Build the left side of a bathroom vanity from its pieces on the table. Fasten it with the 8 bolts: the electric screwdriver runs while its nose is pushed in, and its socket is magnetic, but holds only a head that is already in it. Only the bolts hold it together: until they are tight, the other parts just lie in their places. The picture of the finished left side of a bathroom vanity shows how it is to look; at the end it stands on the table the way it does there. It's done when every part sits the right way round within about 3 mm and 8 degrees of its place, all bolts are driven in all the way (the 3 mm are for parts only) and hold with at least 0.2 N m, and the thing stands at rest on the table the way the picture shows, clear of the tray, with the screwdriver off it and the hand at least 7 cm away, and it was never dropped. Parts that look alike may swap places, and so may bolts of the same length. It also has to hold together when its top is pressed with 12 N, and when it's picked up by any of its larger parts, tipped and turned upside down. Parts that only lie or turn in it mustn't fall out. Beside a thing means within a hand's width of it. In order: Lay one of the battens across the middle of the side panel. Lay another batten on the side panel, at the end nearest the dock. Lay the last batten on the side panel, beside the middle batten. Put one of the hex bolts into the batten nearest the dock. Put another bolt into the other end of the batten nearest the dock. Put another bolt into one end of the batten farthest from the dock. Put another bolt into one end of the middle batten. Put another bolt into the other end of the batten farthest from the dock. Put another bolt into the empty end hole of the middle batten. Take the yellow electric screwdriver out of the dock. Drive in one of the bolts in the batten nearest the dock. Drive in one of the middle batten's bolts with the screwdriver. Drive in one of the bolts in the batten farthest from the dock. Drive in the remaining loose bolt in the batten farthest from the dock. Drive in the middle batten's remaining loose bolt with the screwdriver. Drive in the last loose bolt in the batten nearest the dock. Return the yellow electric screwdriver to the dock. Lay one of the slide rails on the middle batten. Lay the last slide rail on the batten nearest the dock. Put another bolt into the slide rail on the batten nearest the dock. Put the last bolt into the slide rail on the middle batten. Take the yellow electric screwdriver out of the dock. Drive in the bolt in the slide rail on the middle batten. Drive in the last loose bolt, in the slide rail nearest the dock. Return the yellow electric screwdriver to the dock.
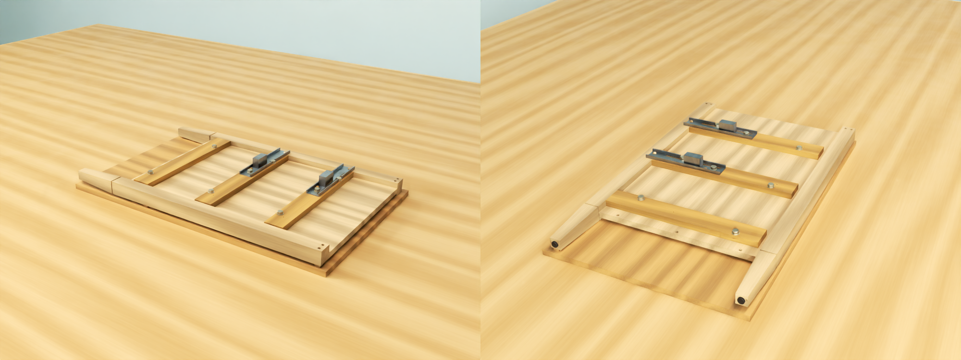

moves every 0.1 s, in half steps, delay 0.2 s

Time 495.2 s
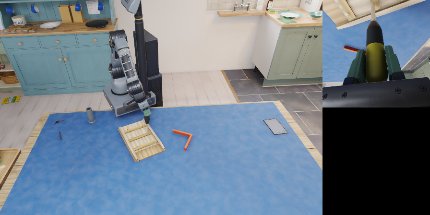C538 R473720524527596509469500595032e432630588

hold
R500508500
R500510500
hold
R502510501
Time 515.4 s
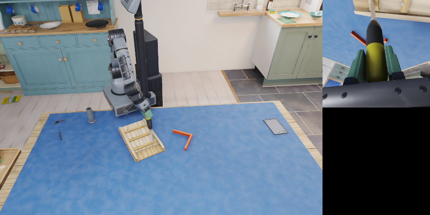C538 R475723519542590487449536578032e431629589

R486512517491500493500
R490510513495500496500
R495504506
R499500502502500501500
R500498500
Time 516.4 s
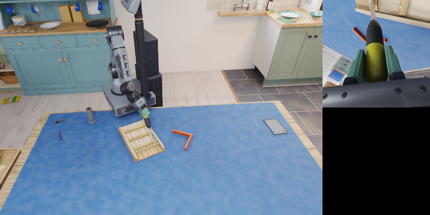C538 R471725524549584477452548573032e427626595

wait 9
R499488502
R500472500
R495460493500494503500
R488454486504486508500
R480456474507478511500
R476460466509474515500
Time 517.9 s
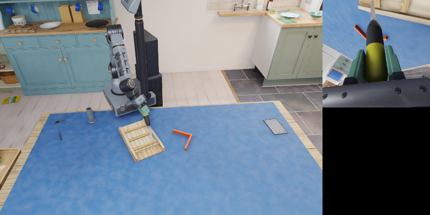C538 R470719523548585479449547572032e426625598

R474470462510470516500
R475478460512470517500
R475484460512468517500
R479486458511468519500
R483490461511468519500
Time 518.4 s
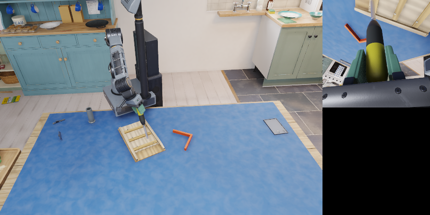C538 R465711515540592497429533562032e426628590

R485494460512468517500
R487498464510470516500
R489502469510472516500
R493506474509474515500
R493510477509476512500
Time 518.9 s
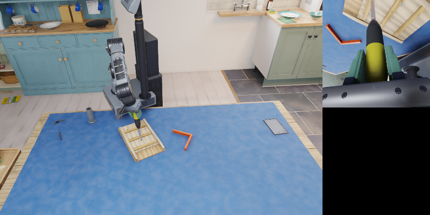C538 R459709504520596519409511539032e430637575

R493514479507480511500
R495518483505484509500
R499522489503490505500
R499522494
R497514498
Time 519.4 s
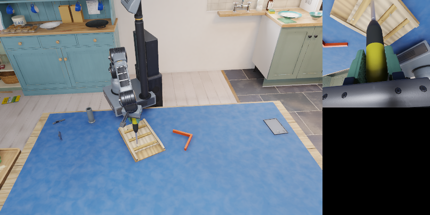C538 R458713498505596528402499522032e433647565

hold
R500498500
hold
hold
hold
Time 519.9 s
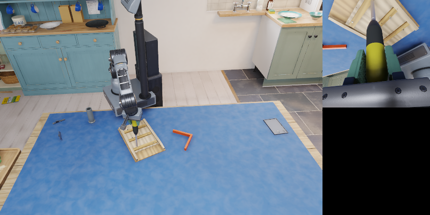C538 R457716497505596528402499521032e434648563

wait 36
R500502503
R501506506
R501510506
R500510503
R500508500
R500506500
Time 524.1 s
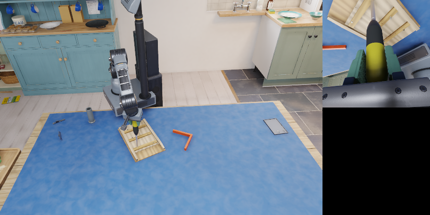C538 R458718498505596528402499521032e434648564

R500508500
R500508500
R500508500
hold
R499506502
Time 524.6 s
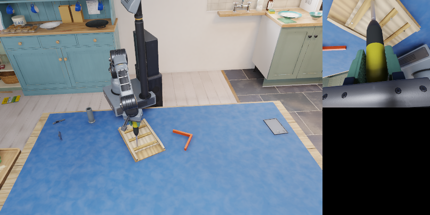C538 R458719498505596528402499521032e434649563

R499508502
hold
R500508500
hold
R500508500
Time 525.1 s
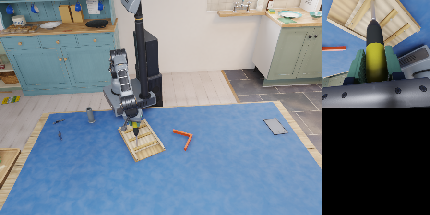C538 R458719498505596528402499521032e434649563

R499508502
hold
R499508502
R500510500
hold
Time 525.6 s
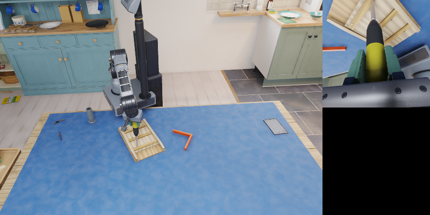C538 R458719498505596528402499521032e434649563

hold
hold
hold
hold
hold
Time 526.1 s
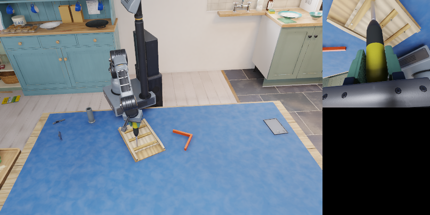C538 R458720498505596528402499521032e434649563

hold
R499510502
hold
R500510500
hold
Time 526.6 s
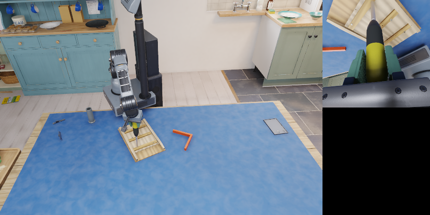C538 R457720498505596528402499521032e434649563

R502510501
R500510503
R499510502
R499512502
hold
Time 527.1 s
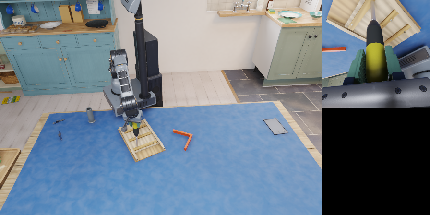C538 R458720498505596528402499521032e434649563

hold
hold
hold
hold
hold
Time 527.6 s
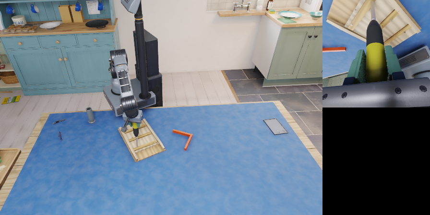C538 R457721498505596528402499521032e434649563

hold
R500512500
hold
hold
hold
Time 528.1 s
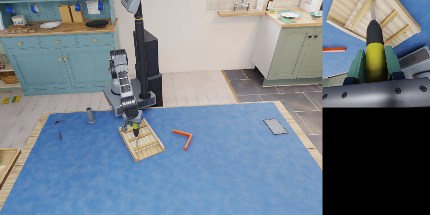C538 R458721498505596528402499521032e434649563

hold
hold
hold
hold
hold
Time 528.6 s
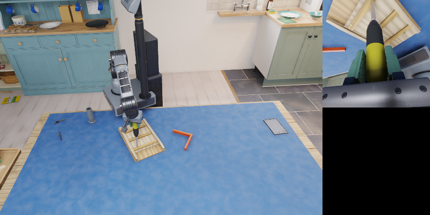C538 R457721498505596528402499520032e434649563

hold
hold
hold
hold
R502506501
